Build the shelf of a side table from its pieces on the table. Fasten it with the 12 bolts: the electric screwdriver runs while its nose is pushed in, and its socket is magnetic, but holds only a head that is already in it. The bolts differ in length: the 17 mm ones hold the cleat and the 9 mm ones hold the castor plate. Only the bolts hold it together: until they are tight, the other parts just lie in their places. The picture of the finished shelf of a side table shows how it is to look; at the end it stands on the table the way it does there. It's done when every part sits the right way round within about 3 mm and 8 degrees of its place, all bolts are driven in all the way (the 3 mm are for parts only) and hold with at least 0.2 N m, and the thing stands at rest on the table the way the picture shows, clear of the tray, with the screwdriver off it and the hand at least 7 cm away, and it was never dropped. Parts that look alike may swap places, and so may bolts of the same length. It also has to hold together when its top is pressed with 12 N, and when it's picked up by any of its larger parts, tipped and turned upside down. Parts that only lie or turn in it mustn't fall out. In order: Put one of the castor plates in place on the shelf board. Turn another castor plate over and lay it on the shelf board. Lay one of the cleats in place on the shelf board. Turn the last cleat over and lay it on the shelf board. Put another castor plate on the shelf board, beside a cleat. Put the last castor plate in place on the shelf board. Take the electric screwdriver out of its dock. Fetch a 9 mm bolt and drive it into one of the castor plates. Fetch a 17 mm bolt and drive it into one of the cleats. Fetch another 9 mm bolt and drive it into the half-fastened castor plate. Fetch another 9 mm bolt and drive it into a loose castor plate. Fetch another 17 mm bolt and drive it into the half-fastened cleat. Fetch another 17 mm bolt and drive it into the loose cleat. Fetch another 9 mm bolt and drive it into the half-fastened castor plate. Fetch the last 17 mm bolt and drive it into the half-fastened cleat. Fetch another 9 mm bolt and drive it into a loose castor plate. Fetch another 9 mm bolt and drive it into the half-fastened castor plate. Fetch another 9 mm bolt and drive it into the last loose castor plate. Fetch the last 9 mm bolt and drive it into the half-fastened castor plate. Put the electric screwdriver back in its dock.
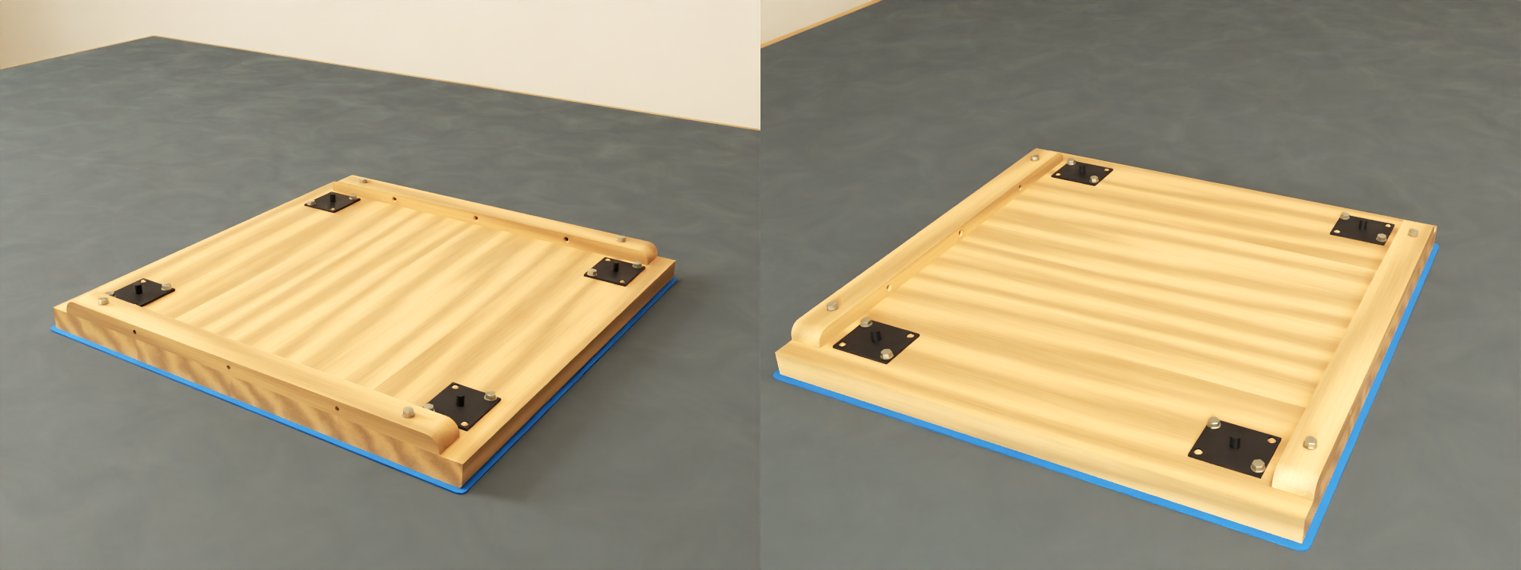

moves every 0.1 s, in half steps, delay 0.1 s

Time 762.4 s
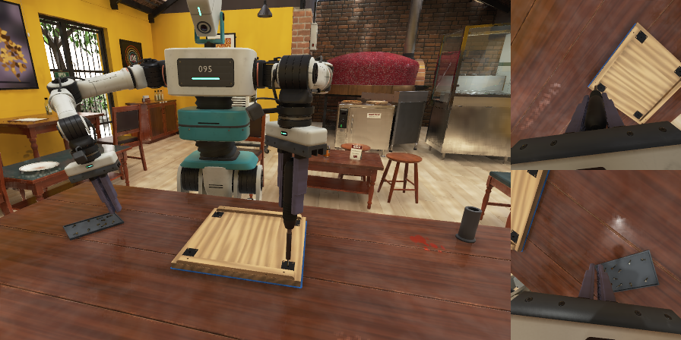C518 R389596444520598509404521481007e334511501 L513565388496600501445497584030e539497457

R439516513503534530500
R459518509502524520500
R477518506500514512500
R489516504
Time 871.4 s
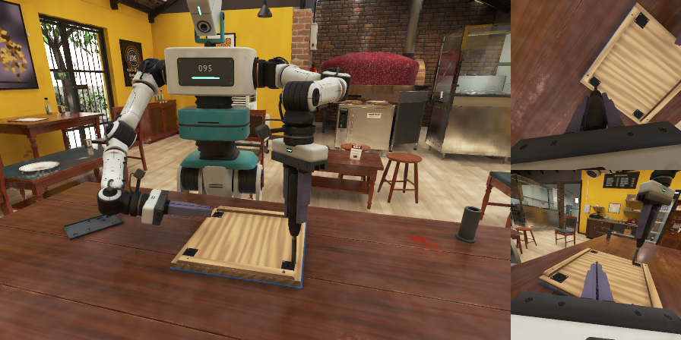C518 R467586435597518514515499401001e381546490 L518576398497600499445500584030e554504464

hold
hold
hold
hold
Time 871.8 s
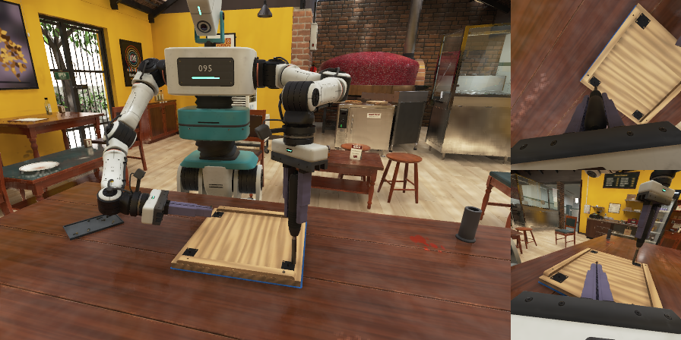C518 R466586435597518514515499401001e381546490 L518576398497600499444500583030e554504464

hold
hold
hold
hold
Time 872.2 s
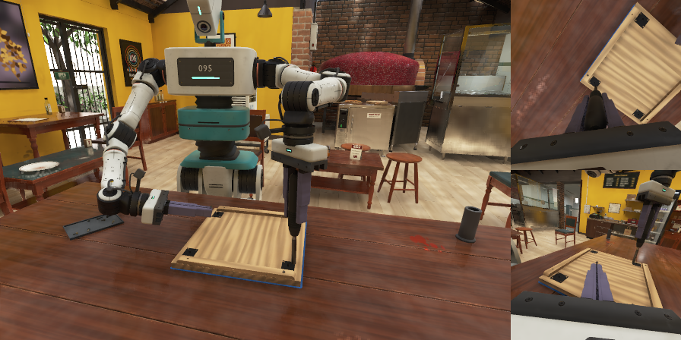C518 R466586435597518514515499401001e381546490 L518576398497600499446500584030e554504464

hold
hold
hold
hold
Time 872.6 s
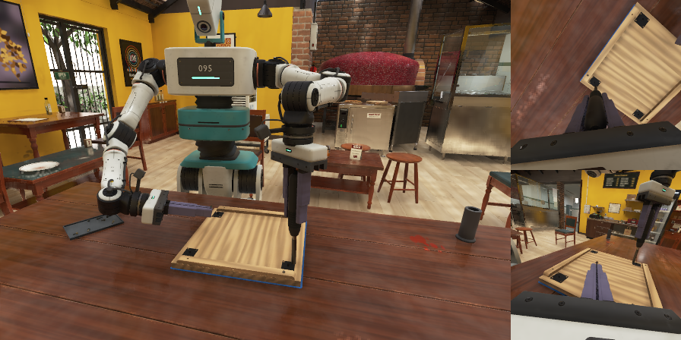C518 R466586435597518514515499401001e381546490 L518576398498600499446500584030e554504464

hold
hold
hold
hold
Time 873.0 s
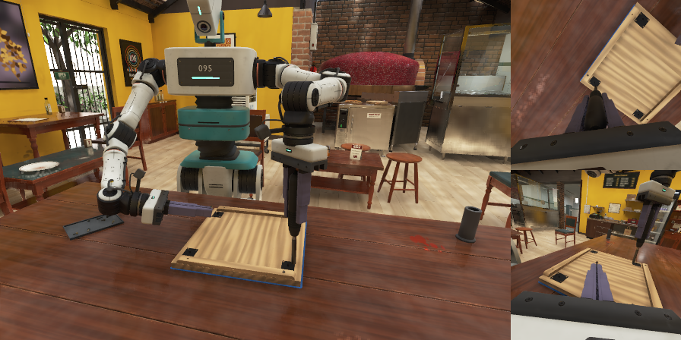C518 R466586435597518514515499401001e381546490 L518576398497600499445500584030e554504464

hold
hold
hold
hold
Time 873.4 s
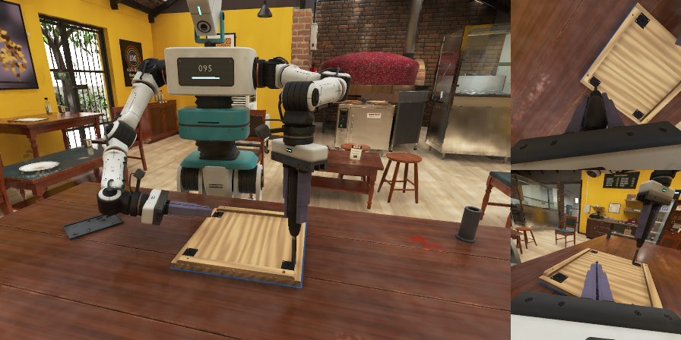C518 R466586435597518514515499401001e381546490 L518576398497600499445500584030e554504464

hold
hold
hold
hold
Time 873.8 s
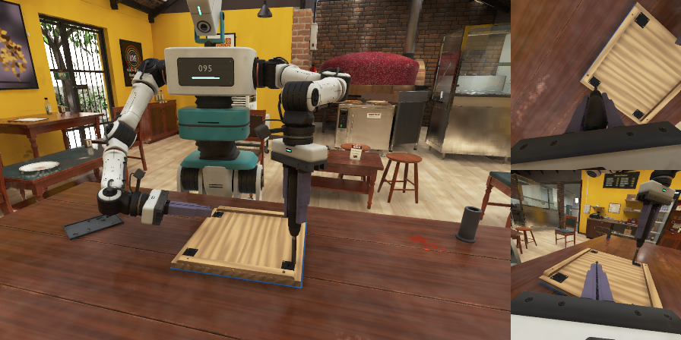C518 R466586435597518514515499401001e381546490 L518576398497600499446499584030e554504464

hold
hold
L496504503
L497498505
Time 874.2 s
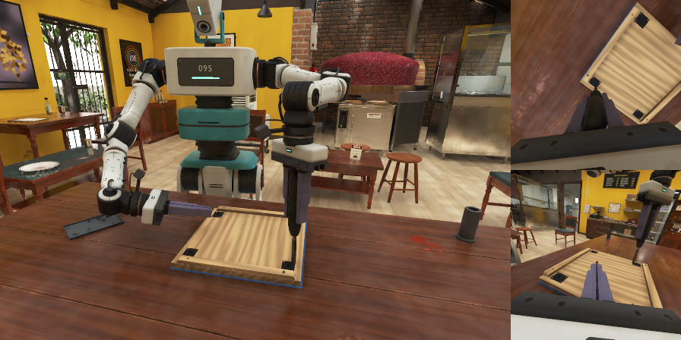C518 R467586435597518514515499401001e381546490 L518576398497600499445500584030e554504464

L497488505
L496476503
L496460501
L498444500
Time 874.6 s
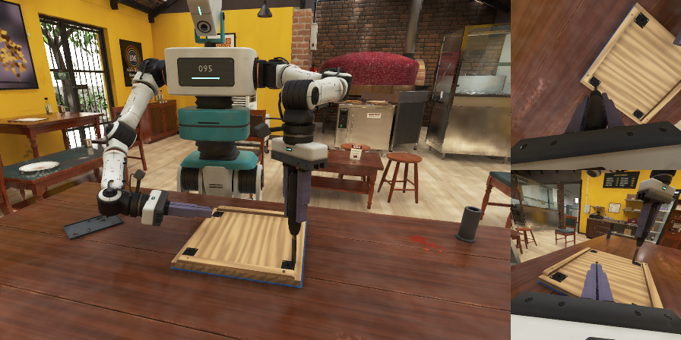C518 R467586434597518514515500401001e381547490 L518574398498600499446500584030e554503465

L496446503
L499456504
L501468506
L499476506
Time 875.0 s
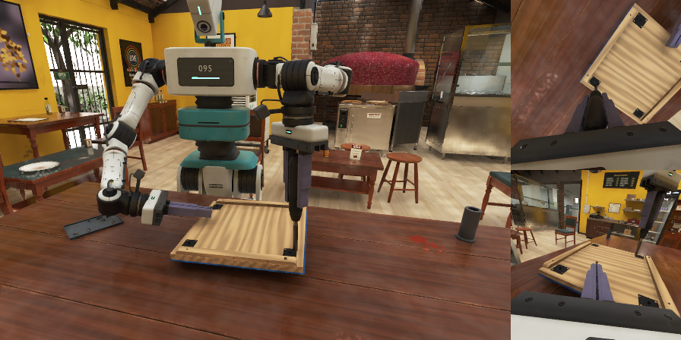C518 R466586434597518514515500401001e381546490 L518565398499600498446501584030e554500464

L497482507
hold
hold
hold
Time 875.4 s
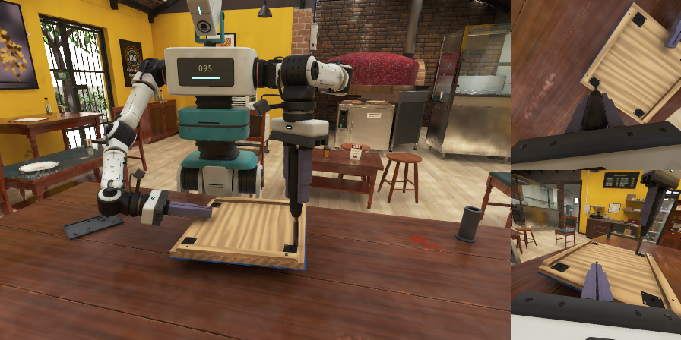C518 R467586434597518514515500401001e381546490 L518563398499600498446501584030e554499464

hold
hold
hold
hold
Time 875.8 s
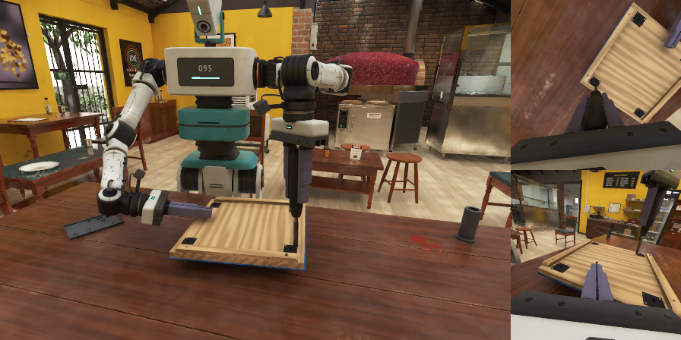C518 R467586434597518514515500401001e381546490 L518563398499600498446501584030e554499464

hold
hold
hold
hold
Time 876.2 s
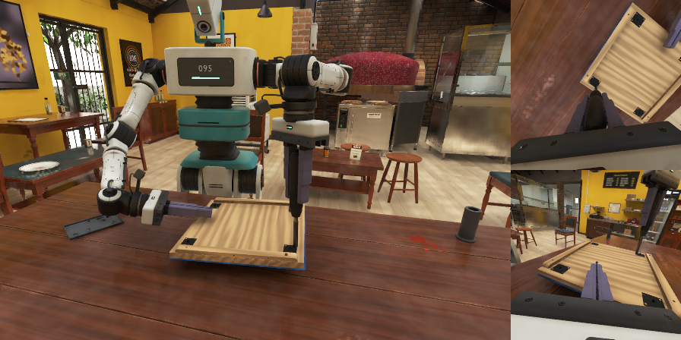C518 R467586434597518514515500401001e381546490 L518564398499600499446500584030e554499464

hold
hold
hold
hold
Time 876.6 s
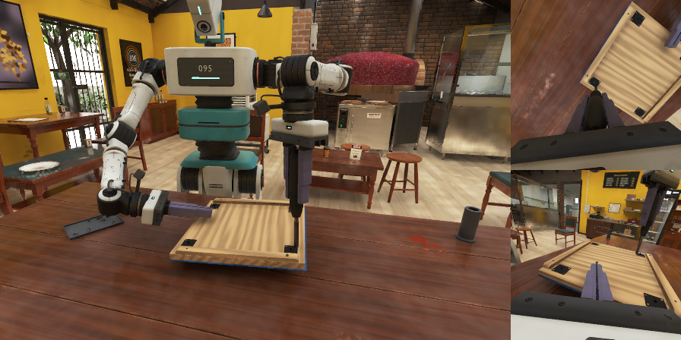C518 R467586434597518514515500401001e381546490 L518564398499600498446501584030e554499464

hold
hold
hold
hold
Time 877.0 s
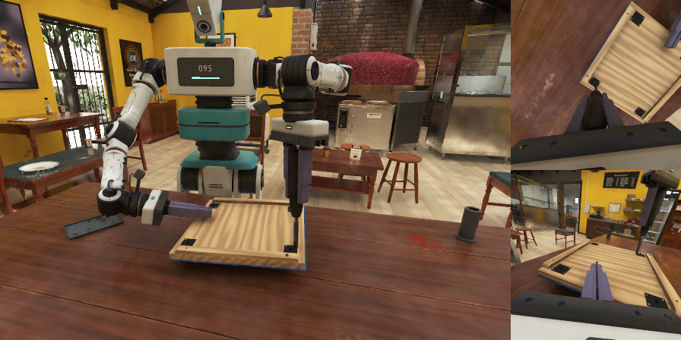C518 R467586434597518514515500401001e381546490 L518564398499600498446501584030e554499464

hold
hold
hold
hold
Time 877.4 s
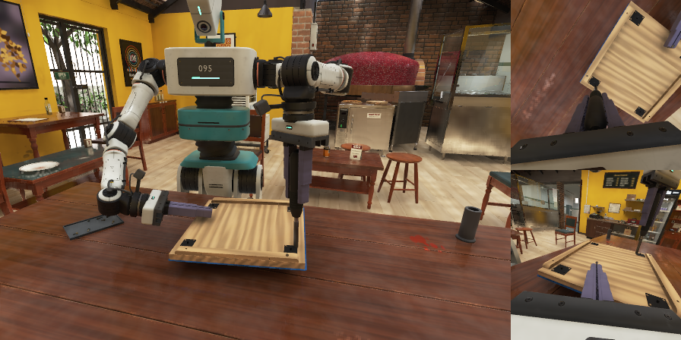C518 R467586434597518514515500401001e381546490 L518564398499600498446501584030e554499464

hold
hold
hold
hold
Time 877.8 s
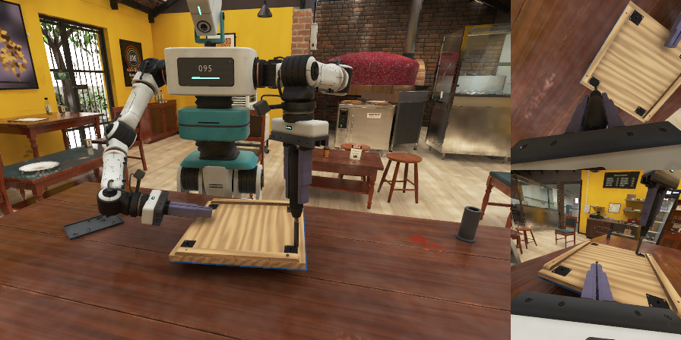C518 R467586434597518514515500401001e381546490 L518564398499600498446501584030e554499464

hold
hold
hold
hold
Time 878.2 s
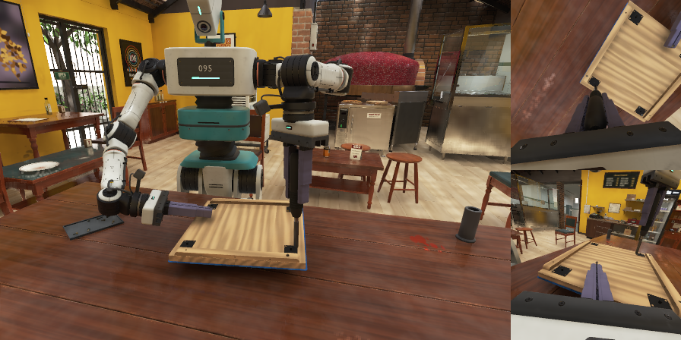C518 R467586434597518514515500401001e381546490 L518564398499600499446501584030e554499464

hold
hold
hold
hold
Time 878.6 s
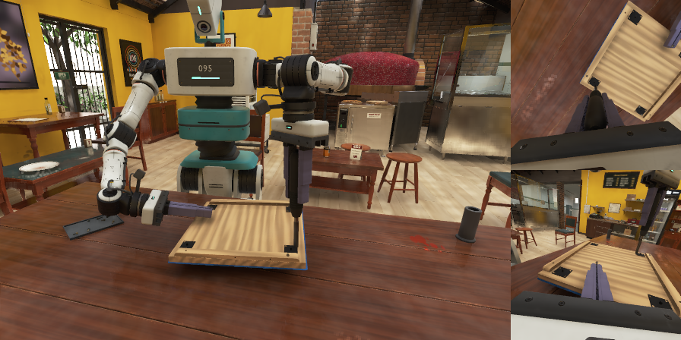C518 R467586434597518514515500401001e381546490 L518564398499600498446501584030e554499464

hold
hold
hold
hold
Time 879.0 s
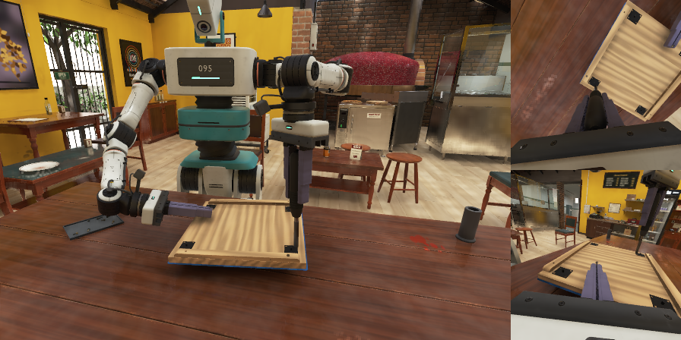C518 R467586434597518514515500401001e381546490 L518564398499600499446501584030e554499464

hold
hold
hold
hold
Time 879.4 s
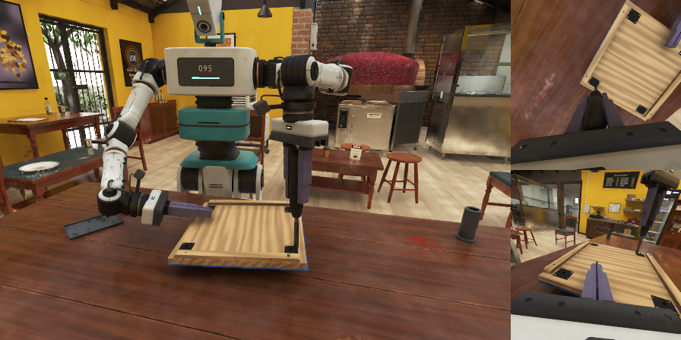C518 R467586434597518514515500401001e381546490 L518564398499600498446501584030e554499464

hold
hold
hold
hold
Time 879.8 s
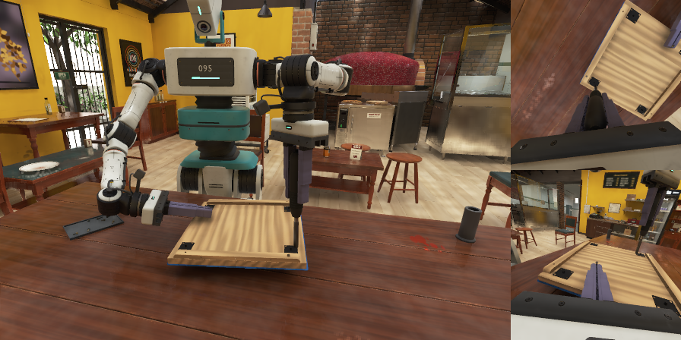C518 R467586434597518514515500401001e381546490 L518564398499600499446501584030e554499464

hold
hold
hold
hold
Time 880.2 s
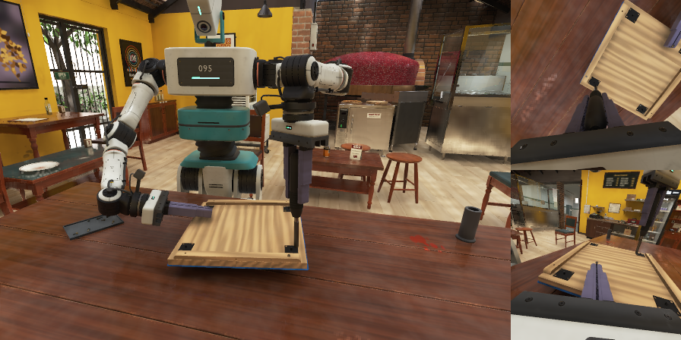C518 R467586434597518514515500401001e381546490 L518564398499600499446501584030e554499464

hold
L497492505
L497496505
L497500505
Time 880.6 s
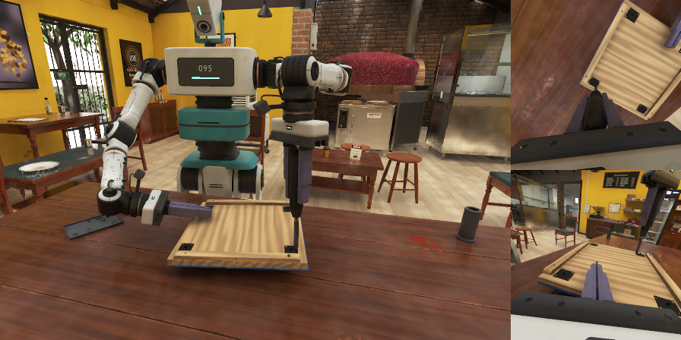C518 R467586434597518514515500401001e381546490 L518564398499600498446501584030e554499464

L497502505
L497502505
L497504507
L499506504
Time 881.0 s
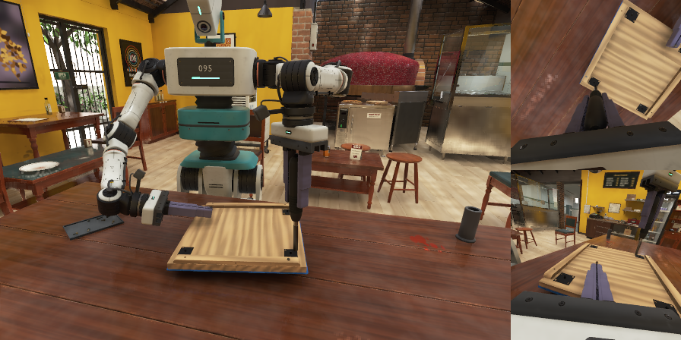C518 R467586434597518514515500401001e381546490 L518566398499600499446501584030e554500464

L499506504
L499504504
L497500507
L497498507
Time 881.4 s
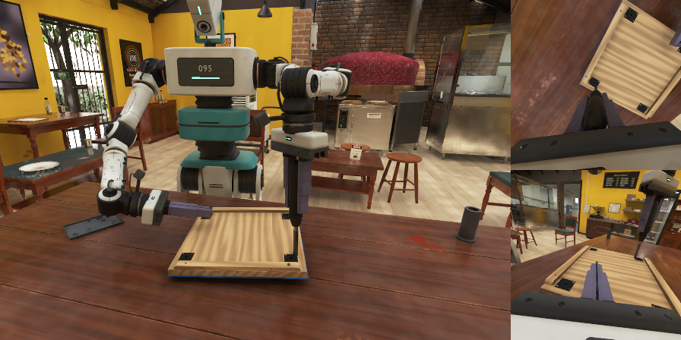C518 R467586434597518514515500401001e381546490 L518570397499600498446501584030e554501464

L497496507
L497496505
L497498505
L495498507
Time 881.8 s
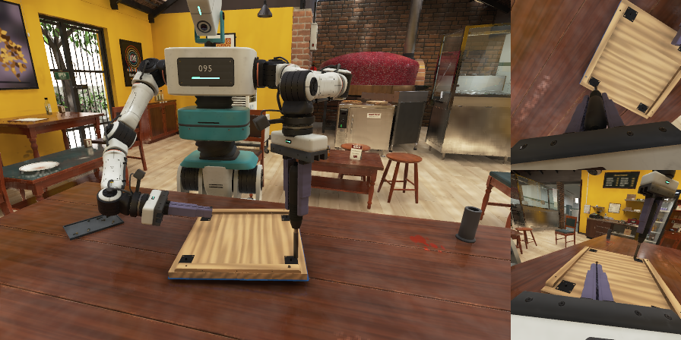C518 R467586434597518514515500401001e381546490 L518571398499600498446501584030e554502464

L497496505
L497496505
L497498505
L497498505
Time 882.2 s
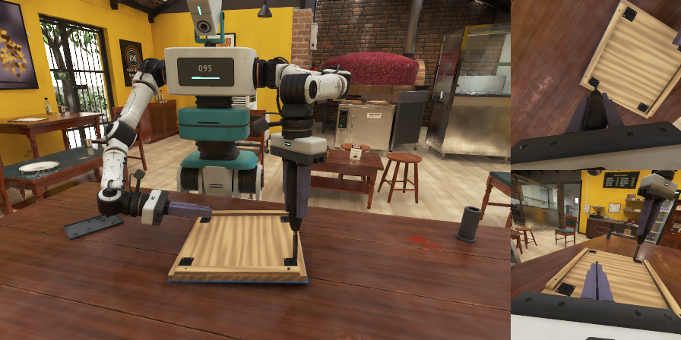C518 R467586434597518514515500401001e381546490 L518572398499600499446501584030e554502464

L499496504
L497496505
L497498505
L497498505
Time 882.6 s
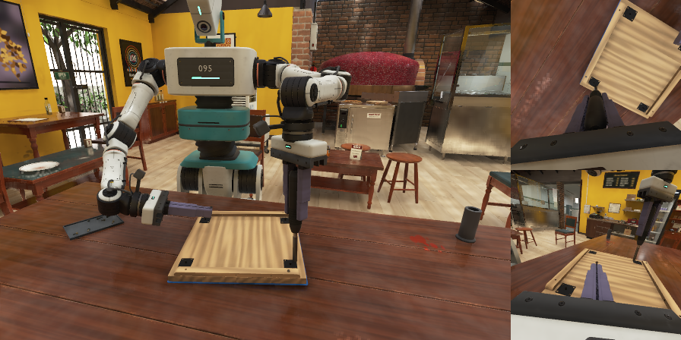C518 R467586434597518514515500401001e381546490 L518574398499600499446500584030e553503464

L497498505
L499498504
hold
hold
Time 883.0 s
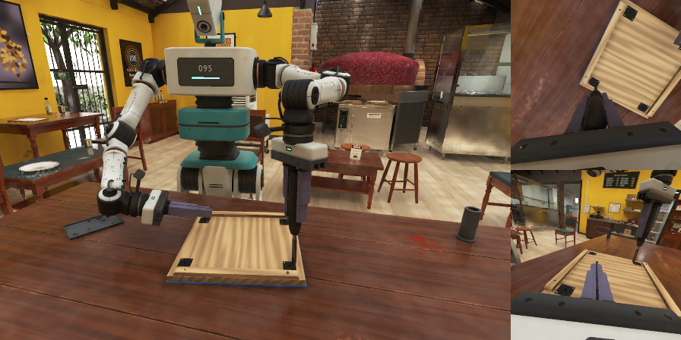C518 R467586434597518514515500401001e381546490 L518575398498600499446500584030e553503464

hold
hold
hold
hold
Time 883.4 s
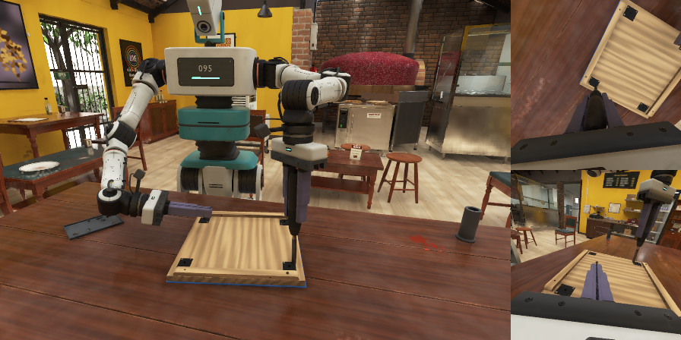C518 R467586434597518514515500401001e381546490 L518575398498600499446500584030e553504464

hold
hold
hold
hold
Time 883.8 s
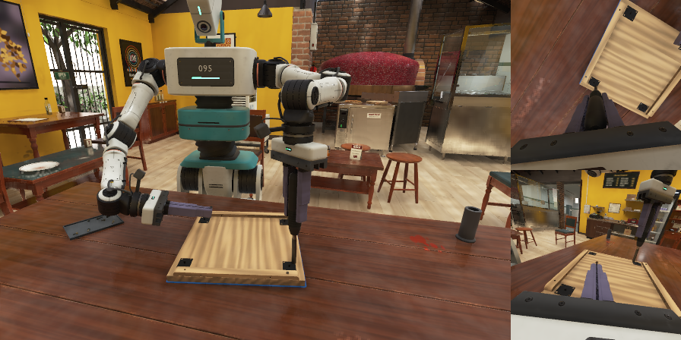C518 R467586434597518514515500401001e381546490 L518575398498600499446499584030e553503464

hold
hold
hold
hold
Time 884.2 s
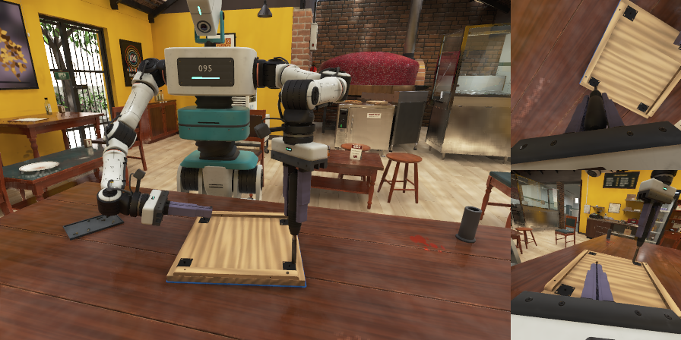C518 R467586434597518514515500401001e381546490 L518575398498600499446500584030e553503464

hold
hold
hold
hold
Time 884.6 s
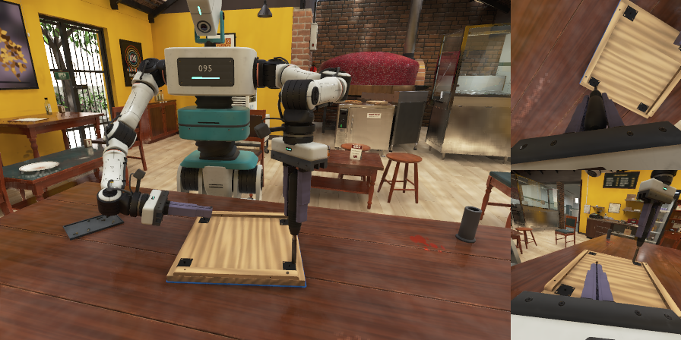C518 R467586434597518514515500401001e381546490 L518575398498600499446500584030e553503464

hold
hold
hold
hold
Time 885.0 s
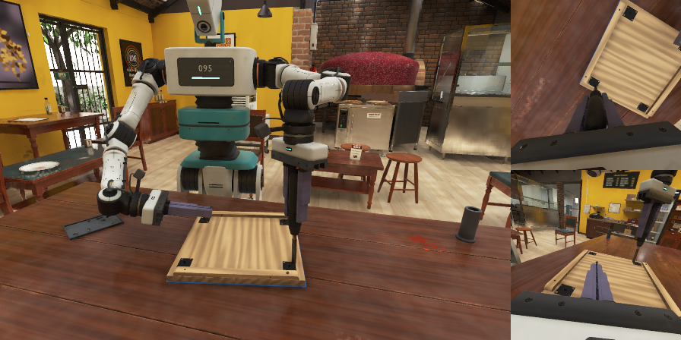C518 R467586434597518514515500401001e381546490 L518575398497600499446499584030e553503464

hold
hold
hold
hold
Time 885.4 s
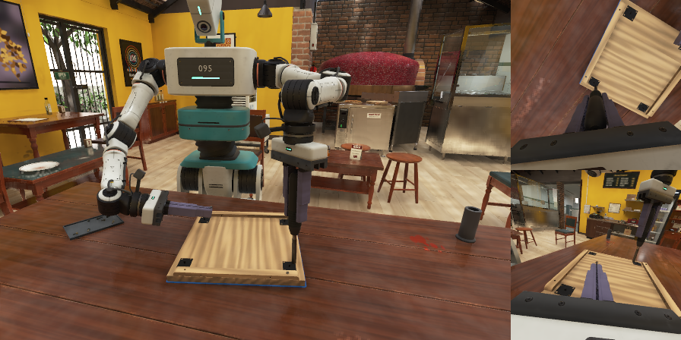C518 R467586434597518514515500401001e381546490 L518575398498600499446499584030e553503464

hold
hold
hold
hold
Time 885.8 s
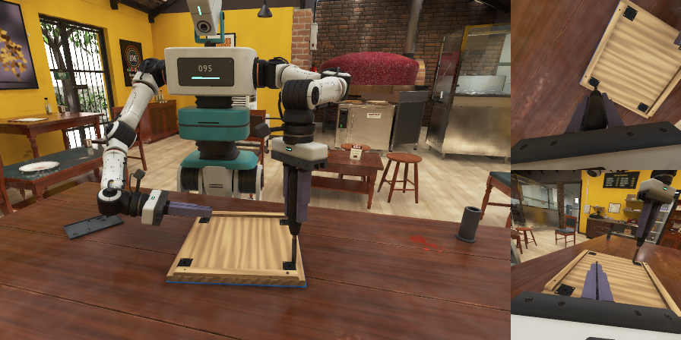C518 R467586434597518514515500401001e381546490 L518575398498600499446500584030e553503464

hold
hold
hold
hold
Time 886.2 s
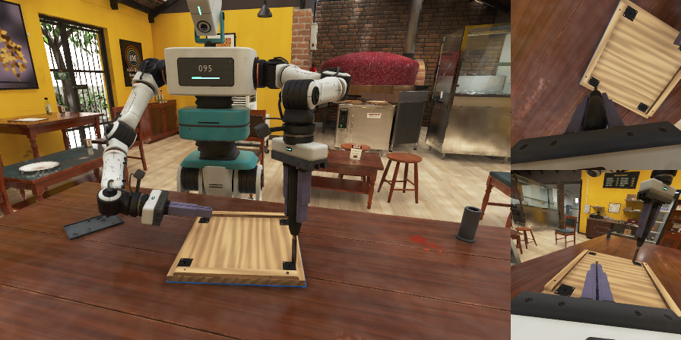C518 R467586434597518514515500401001e381546490 L518575398498600499446500584030e553503464

hold
hold
hold
hold
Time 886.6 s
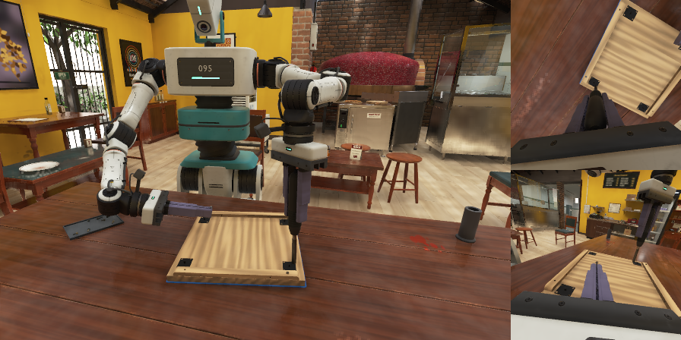C518 R467586434597518514515500401001e381546490 L518575398498600499446500584030e553503464

hold
hold
hold
hold
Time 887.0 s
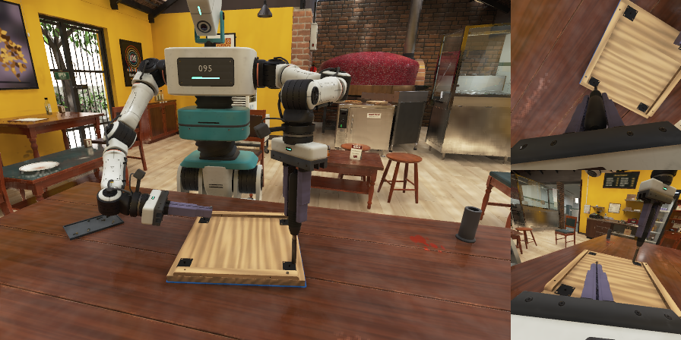C518 R467586434597518514515500401001e381546490 L518575398498600499446500584030e553503464

hold
hold
hold
hold
